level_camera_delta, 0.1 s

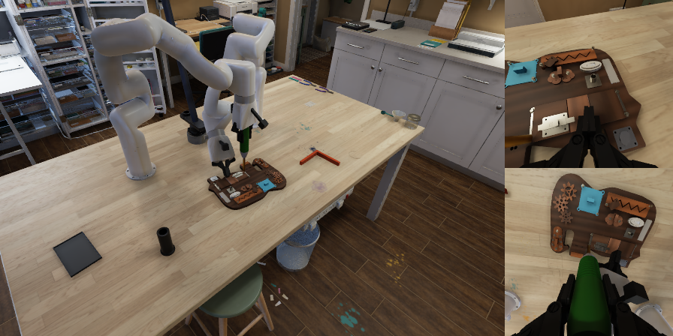R -17 623 975, 0 100 -1, -65 -1 -76, 37. L -90 780 931, 29 63 -72, -92 -1 -38, 0. Camera 826, 2 63 78, 100 -2 0

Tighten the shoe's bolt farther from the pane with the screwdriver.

R500492500500500500463 L500509501501500500501
